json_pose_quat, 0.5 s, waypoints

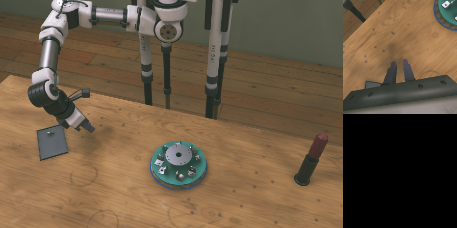R 629 -159 94, -37 24 -90, 53 85 1, 19. Base. Camera 1236 345 869, -68 -23 -70, -31 95 -1
{"arm": {"position": [0.629, -0.159, 0.094], "rotation": [0.217, -0.266, -0.937, -0.067], "gripper": 0.019}, "base": [0.000, 0.000, 0.000]}

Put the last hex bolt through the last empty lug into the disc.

{"arm": {"position": [0.640, -0.289, 0.090], "rotation": [0.338, -0.373, -0.851, -0.152]}}
